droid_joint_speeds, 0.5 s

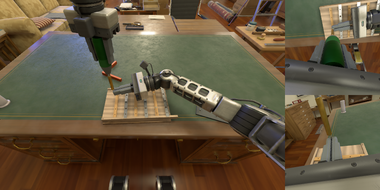R joints 48 19 -65 76 -50 51 -85, 436 105 104, -17 97 -17, 99 17 0, 2. L joints 109 33 -92 98 -73 97 48, 431 116 262, 0 0 -100, -31 -95 0, 38. Torso joints 352. Base. Head 0 50. Camera 117 0 461, 64 0 -77, 0 -100 0

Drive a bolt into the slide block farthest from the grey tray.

[0.00, 0.00, 0.00, 0.01, 0.00, 0.00, 0.01, 1.00, -0.02, 0.01, 0.00, 0.01, -0.02, -0.01, -0.48, 1.00, -0.003, 0.000, 0.000, 0.000, 0.00, 0.00]
